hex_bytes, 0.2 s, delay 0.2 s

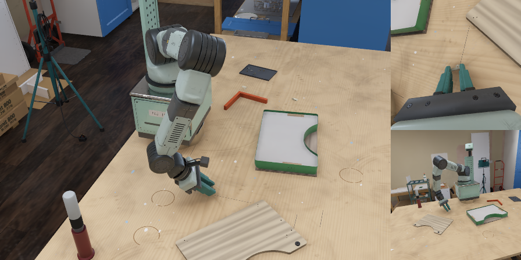R 0 957 1016, 61 77 21, 7 22 -97, 20. Camera 1749, -3 58 81, 100 5 0

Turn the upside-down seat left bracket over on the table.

7EF8077DB722A1776BFF5
